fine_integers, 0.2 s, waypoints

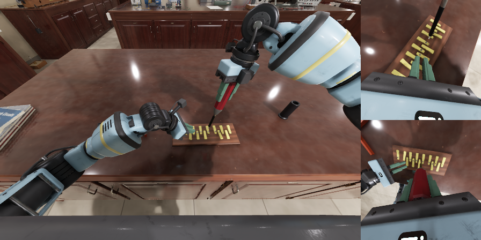R 546 -156 226, -5 14 -99, 37 -92 -15, 33. L 519 -48 67, 27 -65 -71, -92 -38 0, 9. Base. Head 0 50. Camera 205 0 506, 64 0 -77, 0 -100 0
54646,-15556,22598,-29343,-5705,381,3325,51930,-4756,6668,21316,-14278,8807,922,0,0,0,-24,8727

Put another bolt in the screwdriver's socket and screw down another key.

54408,-18452,22407,-30236,-5871,256,0,52018,-8758,6268,21333,-14279,8825,961,-1,-1,0,-30,8726
